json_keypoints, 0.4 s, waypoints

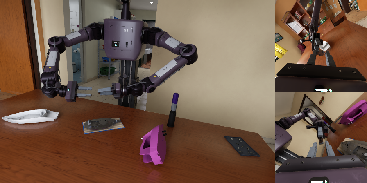R 455 -48 183, -42 91 -1, 65 30 -70, 29. L 428 10 185, 26 -95 -16, -72 -8 -69, 31. Base. Camera 1187 418 493, -92 -23 -32, -27 96 8
{"right": {"points": [505.2, -157.1, 183.7, 439.0, -55.4, 200.3, 470.4, -41.0, 165.9]}, "left": {"points": [396.0, 123.9, 204.1, 409.6, 7.8, 167.2, 445.9, 11.9, 202.0]}, "base": [0.0, 0.0, 0.000]}

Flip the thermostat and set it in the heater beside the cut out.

{"right": {"points": [485.2, -121.1, 184.2, 419.9, -18.9, 200.8, 451.5, -4.8, 166.5]}, "left": {"points": [395.9, 124.0, 204.1, 413.0, 8.3, 170.5, 442.2, 11.6, 198.6]}, "base": [0.0, 0.1, 0.000]}
